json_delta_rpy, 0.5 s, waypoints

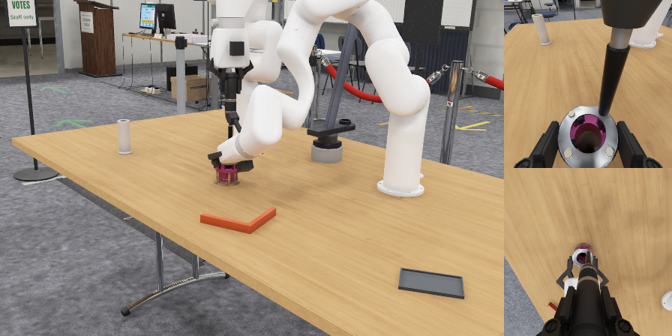R 382 -22 271, 1 2 -100, -96 28 0, 31. L 407 6 70, -23 -83 -50, -96 27 -1, 67. Camera 1348 1200 510, -62 -73 -29, -76 65 2

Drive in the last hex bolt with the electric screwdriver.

{"right": {"position": {"x": -1.0, "y": -0.1, "z": -6.3}, "rotation": {"roll": 0.5, "pitch": 0.0, "yaw": 0.0}, "grip": 0.00}, "left": {"position": {"x": 0.1, "y": -0.2, "z": -0.1}, "rotation": {"roll": 0.1, "pitch": 0.1, "yaw": 0.1}, "grip": 0.56}}
